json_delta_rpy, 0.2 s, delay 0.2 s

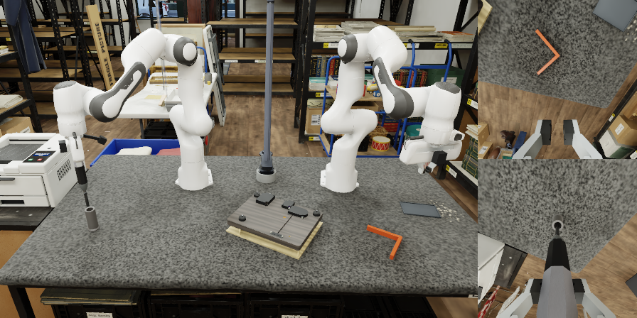R 435 -718 307, 2 -4 -100, 87 49 0, 33. L 517 503 331, 0 0 -100, -26 97 0, 13. Camera 1585 -92 879, -90 -3 -44, -3 100 0

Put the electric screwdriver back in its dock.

{"right": {"position": {"x": 0.0, "y": 0.9, "z": -20.9}, "rotation": {"roll": 0.2, "pitch": 0.2, "yaw": -0.1}, "grip": 0.28}}
